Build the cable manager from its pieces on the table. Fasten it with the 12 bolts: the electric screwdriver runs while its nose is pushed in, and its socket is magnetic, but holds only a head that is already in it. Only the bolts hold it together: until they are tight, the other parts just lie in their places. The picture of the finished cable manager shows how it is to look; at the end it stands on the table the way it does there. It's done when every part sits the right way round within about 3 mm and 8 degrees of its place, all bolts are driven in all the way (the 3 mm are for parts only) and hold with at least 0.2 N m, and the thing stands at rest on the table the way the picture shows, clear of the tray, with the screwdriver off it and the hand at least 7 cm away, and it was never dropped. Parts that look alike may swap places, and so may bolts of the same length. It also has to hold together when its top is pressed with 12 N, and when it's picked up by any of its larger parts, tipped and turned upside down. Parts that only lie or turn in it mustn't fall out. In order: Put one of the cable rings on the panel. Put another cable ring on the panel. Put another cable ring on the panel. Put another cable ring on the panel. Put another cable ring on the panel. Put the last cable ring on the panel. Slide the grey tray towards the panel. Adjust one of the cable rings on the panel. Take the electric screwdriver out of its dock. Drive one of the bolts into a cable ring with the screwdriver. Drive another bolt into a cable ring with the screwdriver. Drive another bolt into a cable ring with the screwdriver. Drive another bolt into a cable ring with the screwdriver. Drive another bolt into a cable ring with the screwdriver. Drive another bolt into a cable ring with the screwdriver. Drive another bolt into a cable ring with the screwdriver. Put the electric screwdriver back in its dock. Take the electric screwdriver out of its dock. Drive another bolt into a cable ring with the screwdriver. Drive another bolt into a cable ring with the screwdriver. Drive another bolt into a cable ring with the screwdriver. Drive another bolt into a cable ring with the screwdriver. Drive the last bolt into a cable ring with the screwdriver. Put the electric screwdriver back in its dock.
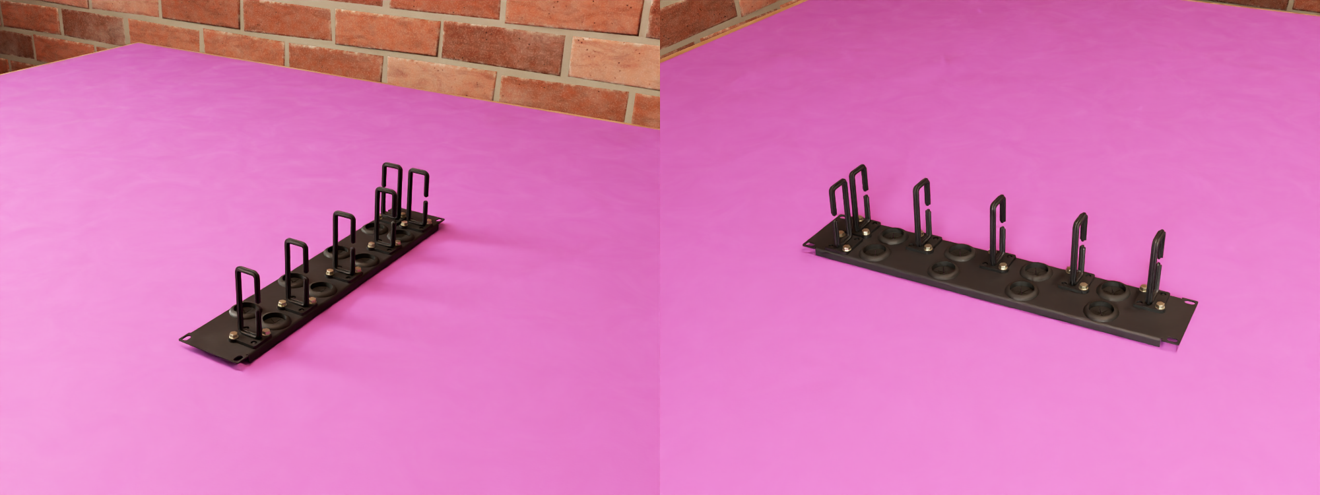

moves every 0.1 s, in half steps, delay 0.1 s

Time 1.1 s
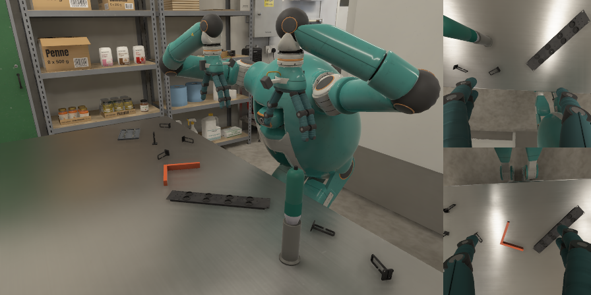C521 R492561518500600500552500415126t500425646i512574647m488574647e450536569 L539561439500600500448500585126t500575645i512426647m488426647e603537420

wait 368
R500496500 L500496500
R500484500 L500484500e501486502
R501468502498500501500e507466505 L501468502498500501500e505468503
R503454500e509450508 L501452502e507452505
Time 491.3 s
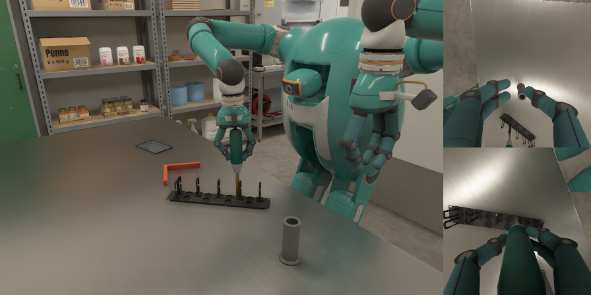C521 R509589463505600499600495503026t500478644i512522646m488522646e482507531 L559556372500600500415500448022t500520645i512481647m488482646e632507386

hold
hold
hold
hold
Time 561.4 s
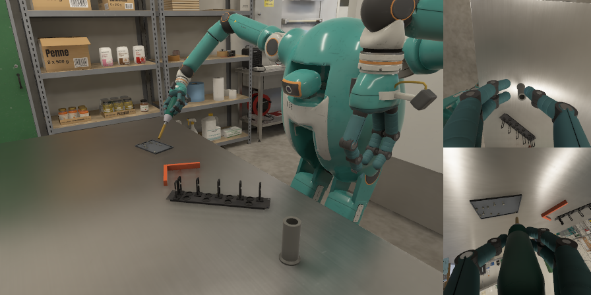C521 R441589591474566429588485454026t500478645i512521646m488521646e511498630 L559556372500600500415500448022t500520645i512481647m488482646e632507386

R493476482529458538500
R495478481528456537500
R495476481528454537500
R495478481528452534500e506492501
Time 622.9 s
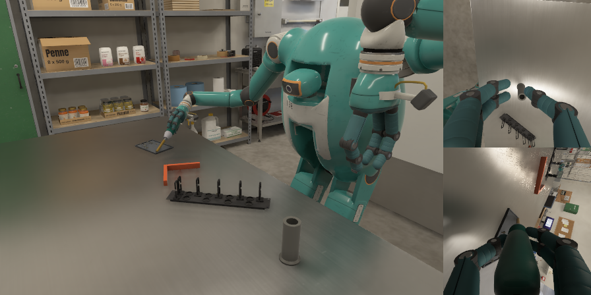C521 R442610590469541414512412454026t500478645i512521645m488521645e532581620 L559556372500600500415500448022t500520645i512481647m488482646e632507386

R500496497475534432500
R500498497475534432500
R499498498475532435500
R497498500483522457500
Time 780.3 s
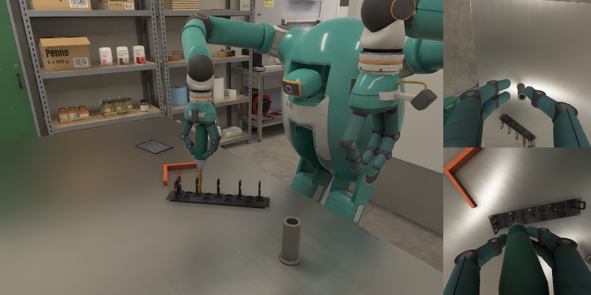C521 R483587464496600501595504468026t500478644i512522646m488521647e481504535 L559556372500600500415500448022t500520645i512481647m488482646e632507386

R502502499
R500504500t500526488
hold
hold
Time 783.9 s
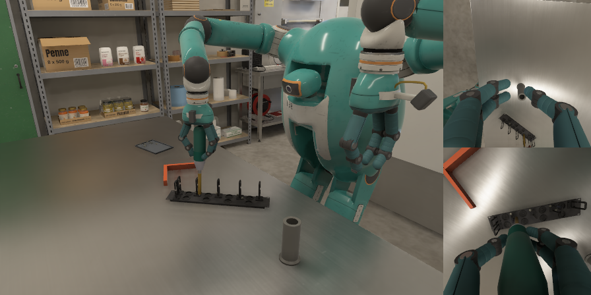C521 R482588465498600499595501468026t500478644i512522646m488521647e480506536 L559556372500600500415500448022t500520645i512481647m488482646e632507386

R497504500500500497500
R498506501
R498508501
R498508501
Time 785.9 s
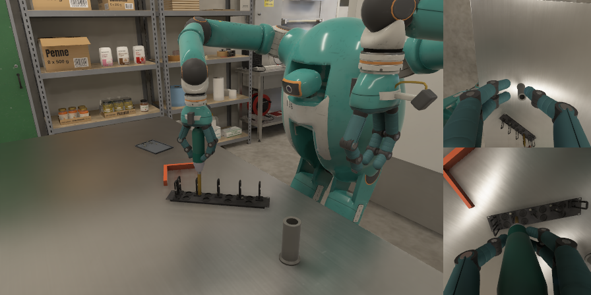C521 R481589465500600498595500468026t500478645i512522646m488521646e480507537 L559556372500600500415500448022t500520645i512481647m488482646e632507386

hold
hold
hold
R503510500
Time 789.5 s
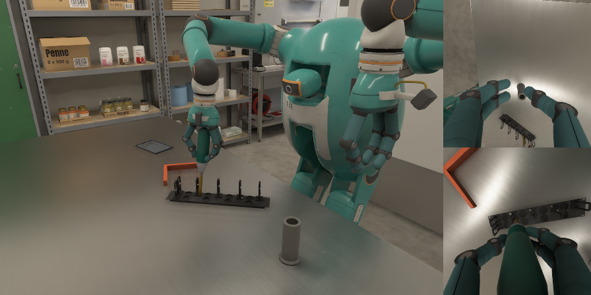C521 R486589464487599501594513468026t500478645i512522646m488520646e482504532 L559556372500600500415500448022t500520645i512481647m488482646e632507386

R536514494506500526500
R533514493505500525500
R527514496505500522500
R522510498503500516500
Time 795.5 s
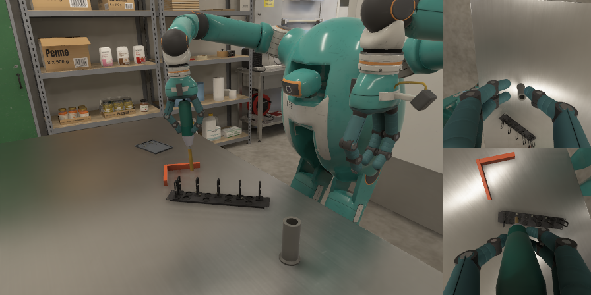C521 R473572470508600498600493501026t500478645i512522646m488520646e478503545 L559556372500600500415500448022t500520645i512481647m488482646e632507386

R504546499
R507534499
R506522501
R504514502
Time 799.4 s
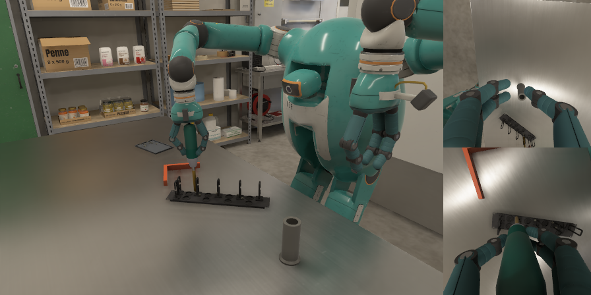C521 R476588470506600499600494503026t500478645i512522646m488520646e477509543 L559556372500600500415500448022t500520645i512481647m488482646e632507386

R500506500
R501510502
R501514502
R500516503
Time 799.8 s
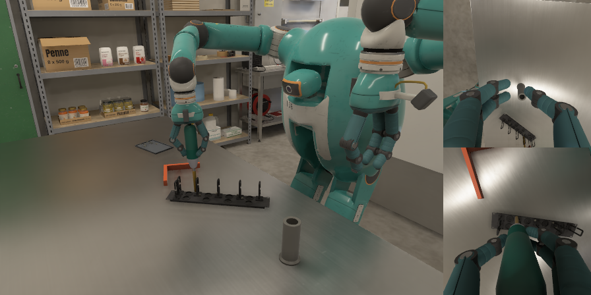C521 R476589470506600498600494503026t500478645i512522646m488520646e477510543 L559556372500600500415500448022t500520645i512481647m488482646e632507386

R500516503
R498512501
hold
hold
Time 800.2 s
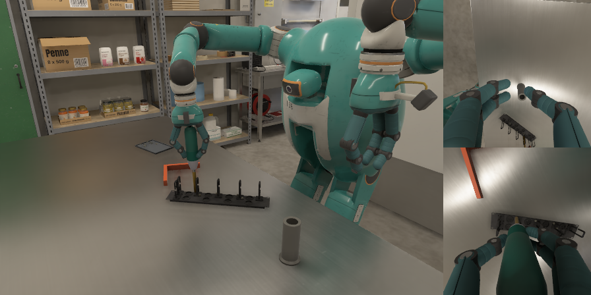C521 R476590470506600498600494504026t500478645i512522646m488520646e477511543 L559556372500600500415500448022t500520645i512481647m488482646e632507386

hold
hold
hold
hold
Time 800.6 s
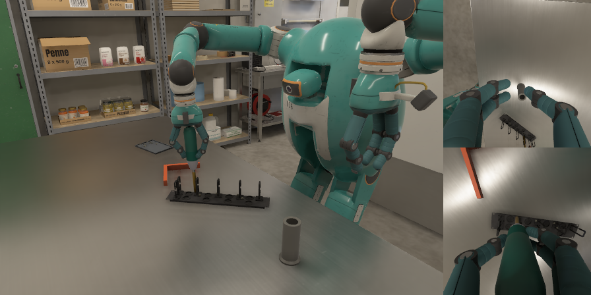C521 R476590470506600498600494503026t500478645i512522646m488520646e477511543 L559556372500600500415500448022t500520645i512481647m488482646e632507386

hold
hold
R500508503
R497506503
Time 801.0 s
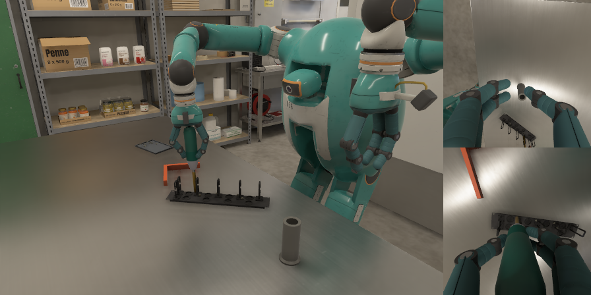C521 R476590470506600498600494503026t500478645i512522646m488520646e477511543 L559556372500600500415500448022t500520645i512481647m488482646e632507386

R494500502500500497500
R491498502499500493500
R484500506497500487500
R475502508496500480500
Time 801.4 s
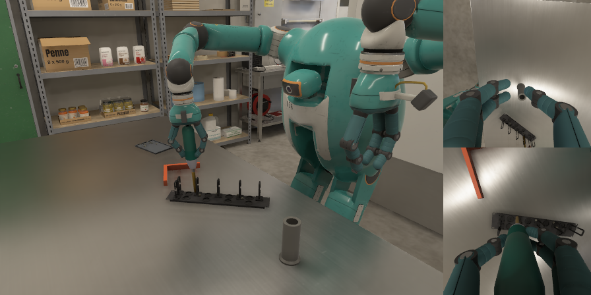C521 R475589470508600498600492503026t500478645i512522646m488520646e477511543 L559556372500600500415500448022t500520645i512481647m488482646e632507386

R468506508495500475500
R465508508496500473500
R464510506496500473500
R467510507495500475500
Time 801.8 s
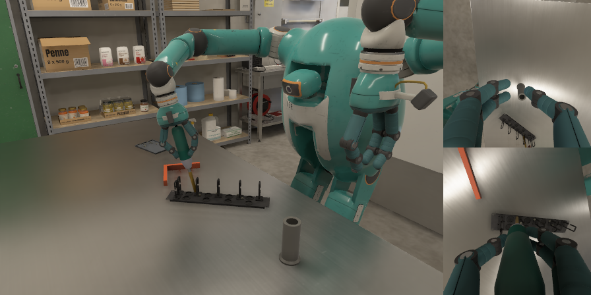C521 R469590471526597495597475503026t500478645i512522646m488520646e476517544 L559556372500600500415500448022t500520645i512481647m488482646e632507386

R477508506496500480500
R484504506497500487500
R491498502
R493494501
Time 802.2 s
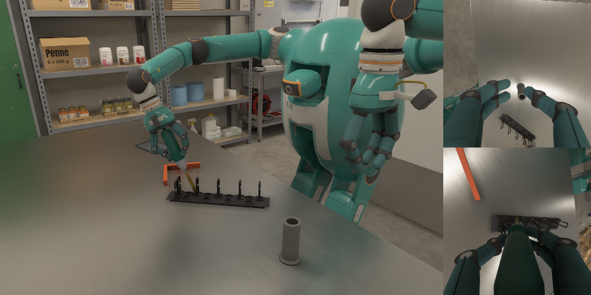C521 R464591472540591492592460504026t500477645i512521646m488520646e477524541 L559556372500600500415500448022t500520645i512481647m488482646e632507386

R492490499
R489492499
R489494499
R491498502
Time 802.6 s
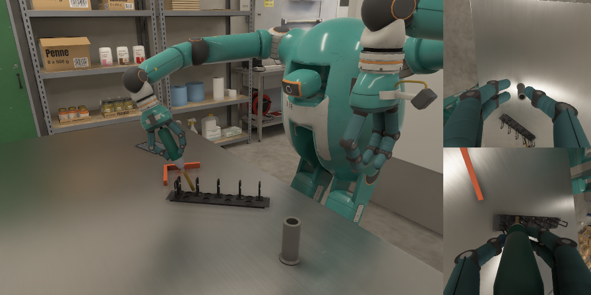C521 R461590472540591491592460504026t500477645i512521646m488520646e478523539 L559555372500600500415500448022t500520645i512481647m488482646e632507386

R496498501
R498498501
hold
hold
hold
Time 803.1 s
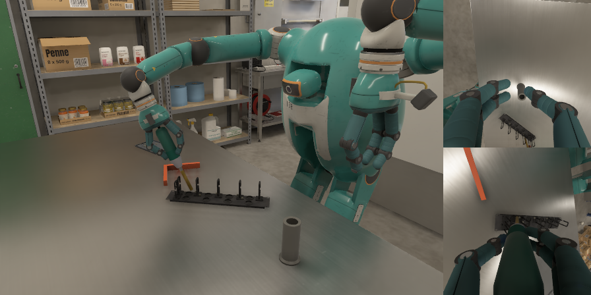C521 R461590473540591492592460504026t500477645i512521646m488520646e478523539 L559556372500600500415500448022t500520645i512481647m488482646e632507386

hold
hold
Ri500477491
hold
hold
hold
hold
hold
hold
hold
hold
hold
hold
hold
Rt500528488
hold
hold
hold
hold
hold
hold
hold
hold
hold
hold
hold
Rm500481492
hold
hold
hold
hold
hold
hold
Rt500528487
hold
hold
hold
hold
hold
hold
hold
hold
Rm500481493
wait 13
R504492499503500503500
R509482498502500509500
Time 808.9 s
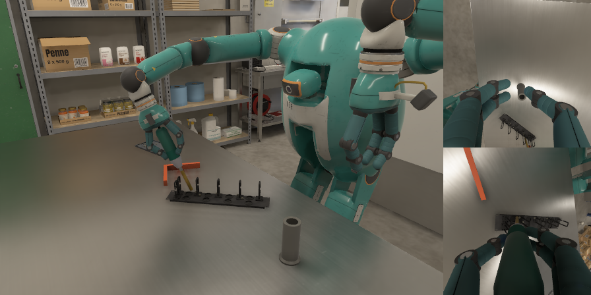C521 R461590473540591492592460504026t500477645i512521646m488520646e478523539 L559556372500600500415500448022t500520645i512481647m488482646e632507386

R516466497503500516500
R524454498503502523500
R530440501504504527500
R529438510506506526500
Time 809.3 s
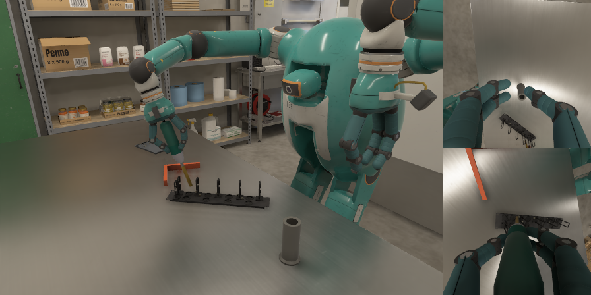C521 R464584472530595494596471503026t500477645i512521646m488520646e476516544 L559556372500600500415500448022t500520645i512481647m488482646e632507386

R513450525507512521500
R493468545504520515500
R471484565504530507500
R460492580503536503500
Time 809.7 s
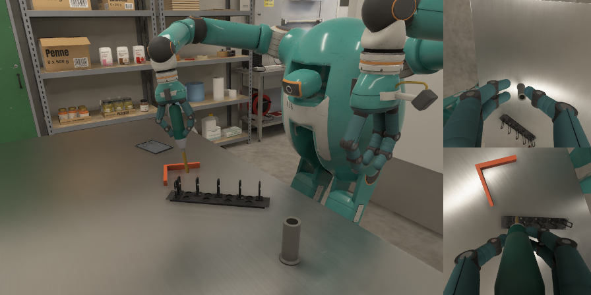C521 R466574478513599496599487493026t500477645i512521646m488520646e476505552 L559556372500600500415500448022t500520645i512481647m488482646e632507386

R458498587501540502500
R459500588503542500500e504486577
R462498589503542500500
R463494587503542500500
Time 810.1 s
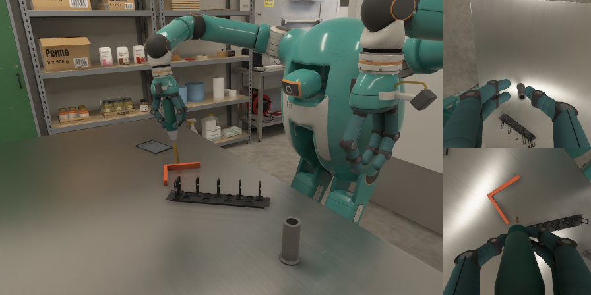C521 R457574496510599494593489465026t500477645i512521646m488520646e475502569 L559556372500600500415500448022t500520645i512481647m488482646e632507386

R467496592503540500500
R470492595504540502500
R470494595504538502500
R468500594504536502500
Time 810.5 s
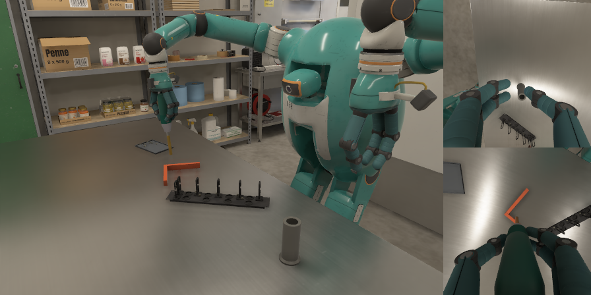C521 R450573515507600493578490438026t500477645i512521646m488520646e478500585 L559556372500600500415500448022t500520645i512481647m488482646e632507386

R464506592504534502500
R463508593504532502500e522494549
R469506591504528502500
R471504591504526502500
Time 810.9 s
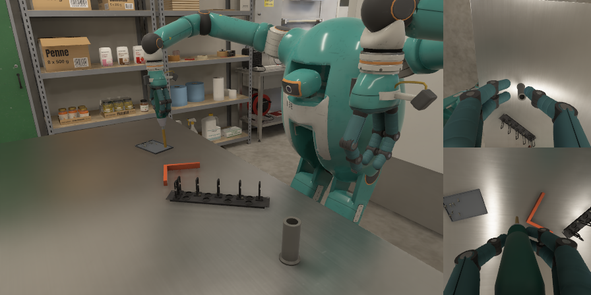C521 R442575535504600495559493420026t500478645i512521646m488520646e483500598 L559556372500600500415500448022t500520645i512481647m488482646e632507386

R471508591504526502500
R466506590504524502500
R463508593504522502500
R463512593504520502500
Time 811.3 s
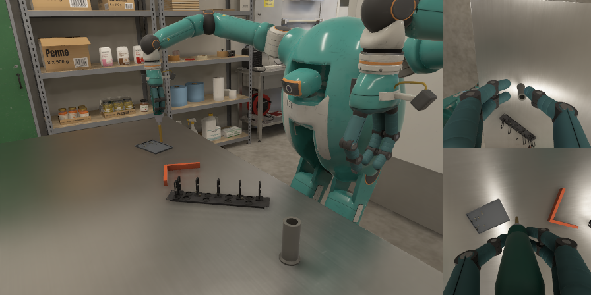C521 R435576555502600497543496410026t500478645i512521646m488520646e488500607 L559556372500600500415500448022t500520645i512481647m488482646e632507386

R464516592503518503500
R466520585501518502500
R468522571503514500500
R469522554504510502500
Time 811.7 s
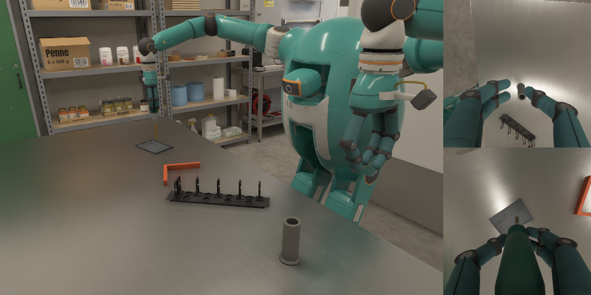C521 R427580575501600498530498404026t500478645i512521646m488520646e490502611 L559556372500600500415500448022t500520645i512481647m488482646e632507386

R473522530501506502500
R482522512501504502500
R487516500e490504488
R493510498
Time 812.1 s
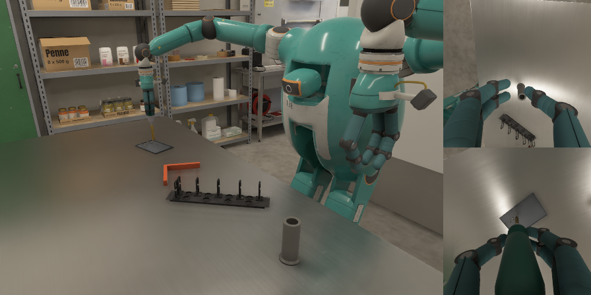C521 R422586583500600499524499403026t500478645i512521646m488520646e488505610 L559556372500600500415500448022t500520645i512481647m488482646e632507386

hold
R497496500
R500498500
hold
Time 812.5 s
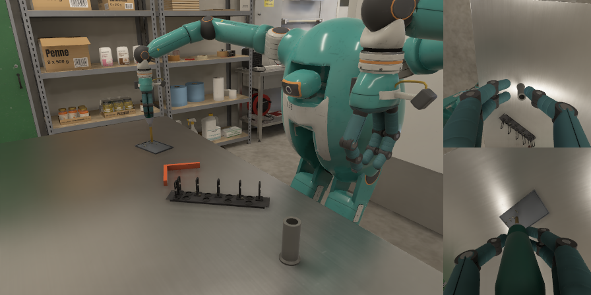C521 R420587582499600500524500403026t500478645i512521646m488520646e487505608 L559555372500600500415500448022t500520645i512481647m488482646e632507386

hold
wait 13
R503498500497500500500i500478491
R510498502
R515500506
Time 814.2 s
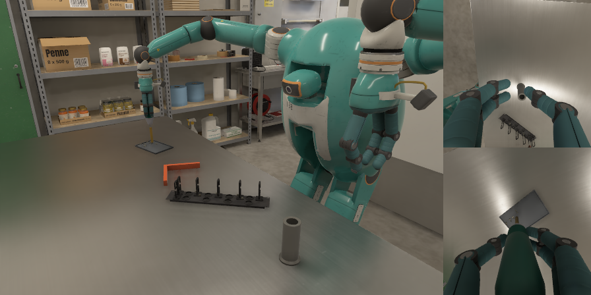C521 R421588583500600499524499403026t500478645i512521646m488520646e488505609 L559556372500600500415500448022t500520645i512481647m488482646e632507386

R519502505
R517504504
R510504502
R503504500
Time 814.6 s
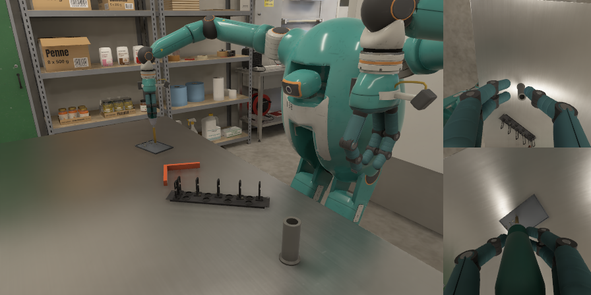C521 R424589584500600499524499403026t500478645i512521646m488520646e490505612 L559556372500600500415500448022t500520645i512481647m488482646e632507386

R500502500
R500500500498496501500
R500500500498492501500
R502500499500476500500
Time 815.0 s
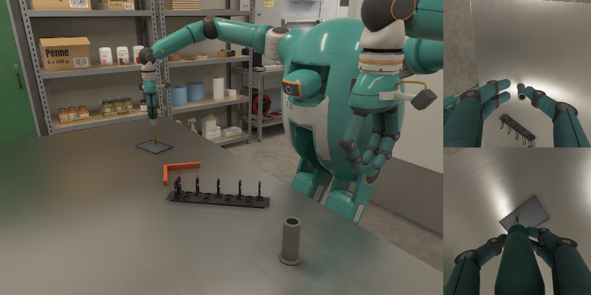C521 R424589584499600498525498403026t500478645i512521646m488520646e490505612 L559556372500600500415500448022t500520645i512481647m488482646e632507386

R502498499500454500500
R502498499500434500500
R500498500500420500500
R499500498500412500500
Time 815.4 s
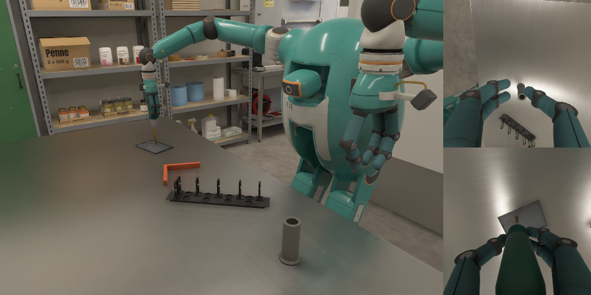C521 R425589583500600498553498415026t500478645i512522646m488520646e490505612 L559556372500600500415500448022t500520645i512481647m488482646e632507386

R500500497500412500500
R503498497502412499500
R502498499500412500500
R502500499500412500500
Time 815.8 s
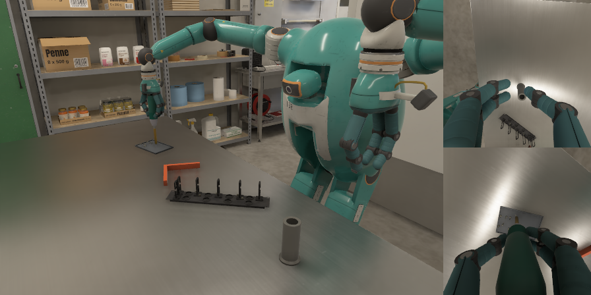C521 R425589583501600498594498465026t500478645i512522646m488520646e489507612 L559556372500600500415500448022t500520645i512481647m488482646e632507386

R503500500500412500500
R502500499500412500500
R502500499500412500500
R502502499500414500500
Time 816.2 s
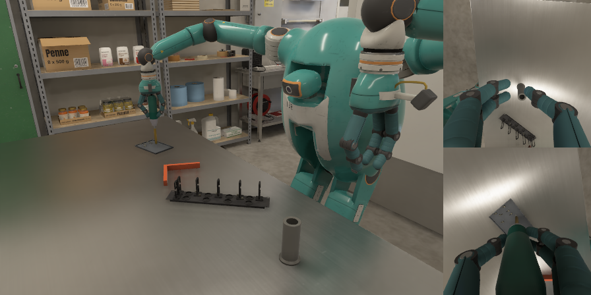C521 R425589583502600499596498529026t500478645i512522646m488520646e489508612 L559556372500600500415500448022t500520645i512481647m488482646e632507386

R501500502500414500500
R501500502500412500500
R501500502500412500500
R503500500500412500500
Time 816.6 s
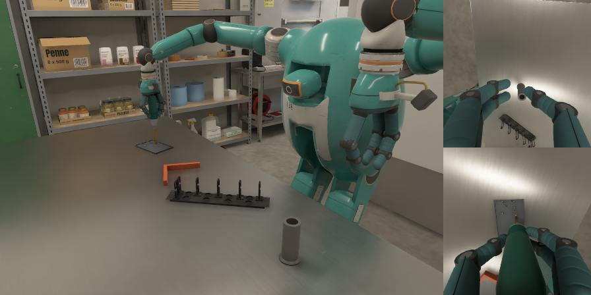C521 R425589583502600501552498585026t500478645i512522646m488520646e489509612 L559556372500600500415500448022t500520645i512481647m488482646e632507386

R501500502500412500500
R501500502500412500500
R500500503500412500500
R500500503500412500500
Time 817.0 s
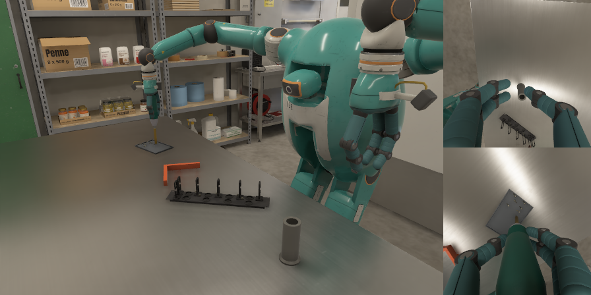C521 R426589583501600502497498600026t500478645i512522646m488520646e490509613 L559556372500600500415500448022t500520645i512481647m488482646e632507386

R501500502500412500500
R501500502500414500500
R500500500500416500500
R500500497500434500500
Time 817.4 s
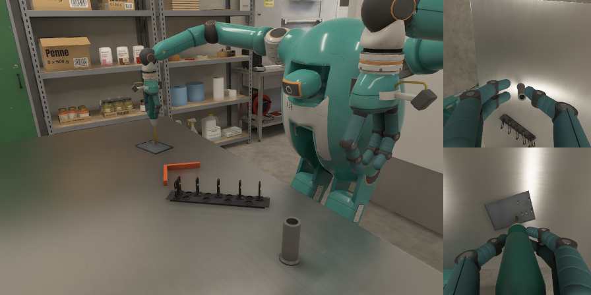C521 R426589583500600502438498578026t500478645i512522646m488520646e490509614 L559556372500600500415500448022t500520645i512481647m488482646e632507386

R502502493499460498500
R502500490499476498500
R501500489500480500500
R503500479500486500500
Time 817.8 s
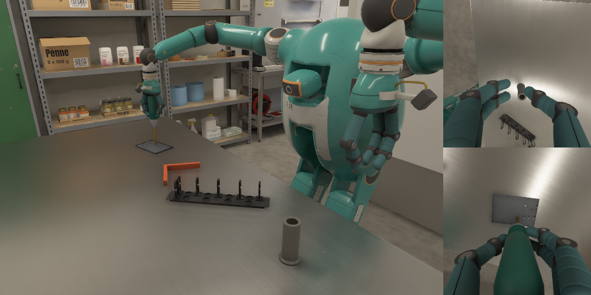C521 R426589582499600501414499551026t500478645i512522646m488520646e491510614 L559556372500600500415500448022t500520645i512481647m488482646e632507386

R507500468
R509500461
R509500461
R511500460
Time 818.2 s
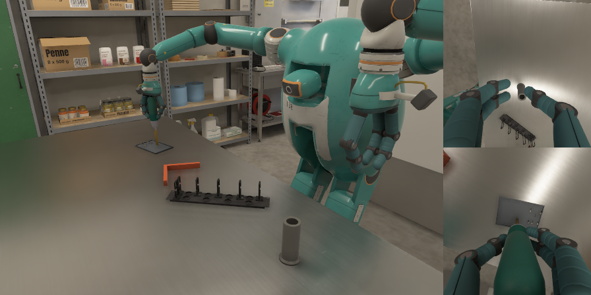C521 R428589576499600502411499546026t500478645i512522646m488520646e489510612 L559556372500600500415500448022t500520645i512481647m488482646e632507386

R511500460
R509500461
R508500462
R507500468
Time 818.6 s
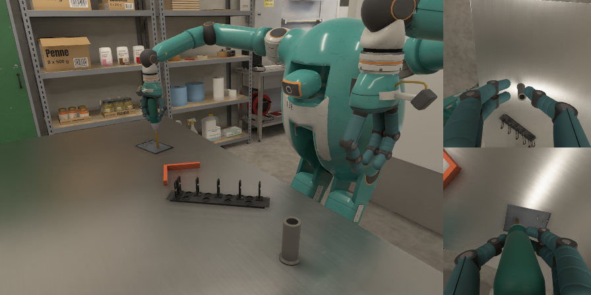C521 R430589568499600502411499546026t500478645i512522646m488520646e488511611 L559556372500600500415500448022t500520645i512481647m488482646e632507386

R506500479
R502500490
hold
hold
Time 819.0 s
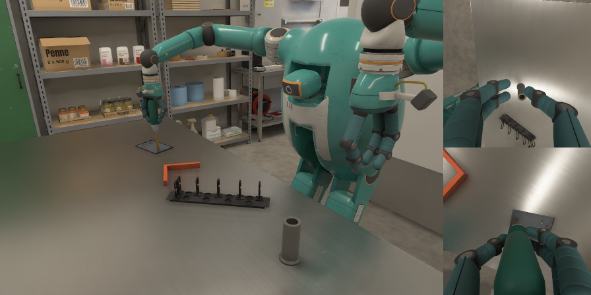C521 R431589563499600502411499546026t500478645i512522646m488520646e487511609 L559556372500600500415500448022t500520645i512481647m488482646e632507386

hold
Re507572518
hold
hold
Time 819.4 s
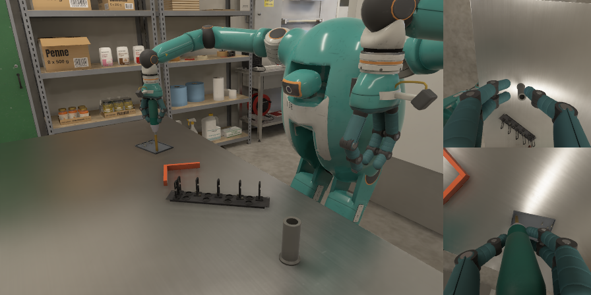C521 R431589562499600501411499545026t500478645i512522646m488520646e487514609 L559556372500600500415500448022t500520645i512481647m488482646e632507386

R499502506500500500500
Rm500480492
R500500497
hold
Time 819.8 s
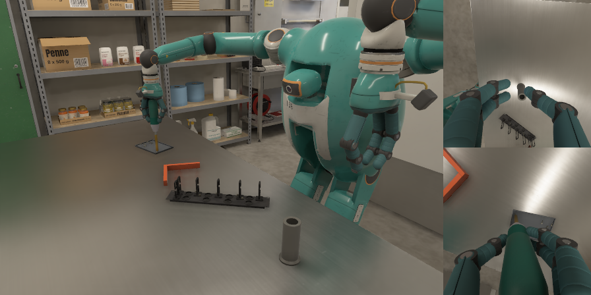C521 R431590563499600501411499546026t500478645i512522646m488520647e487520611 L559556372500600500415500448022t500520645i512481647m488482646e632507386

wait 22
Rm500479492
hold
hold
hold
hold
hold
hold
hold
hold
hold
hold
hold
R503500497i500477492
R506500495
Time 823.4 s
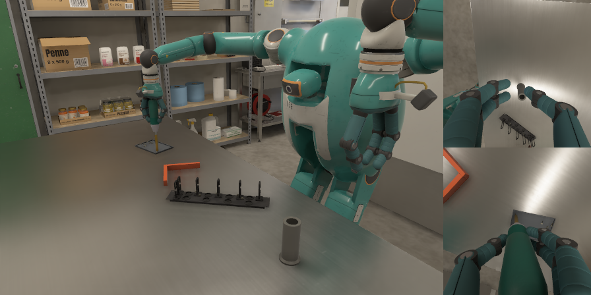C521 R431589563499600501411499545026t500478645i512522646m488520647e487520611 L559556372500600500415500448022t500520645i512481647m488482646e632507386

R508502494
R509502495500498500500
R509502495500492500500
R505502496500484500500
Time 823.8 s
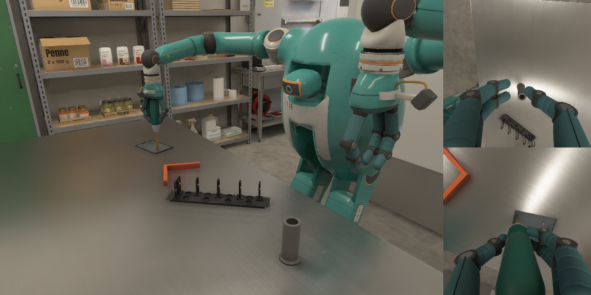C521 R433589562499600501411498545026t500478645i512522646m488520647e488520611 L559556372500600500415500448022t500520645i512481647m488482646e632507386

R502500499500478500500
R500496500500478497500
R501490502500480497500
R503480503497488500500
